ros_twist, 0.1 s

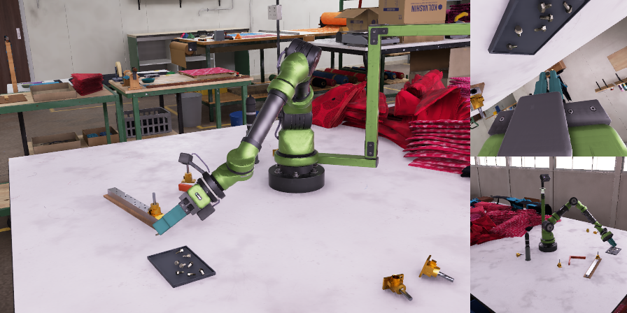R 554 -151 80, 48 -68 -55, 87 35 34, 8. Camera 1451 399 540, -89 -36 -29, -37 93 -4

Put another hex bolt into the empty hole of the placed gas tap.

twist: {linear: {x: -0.077, y: -0.057, z: 0.059}, angular: {x: 0.87, y: -0.72, z: -1.04}}
gripper: {position: 0.000}
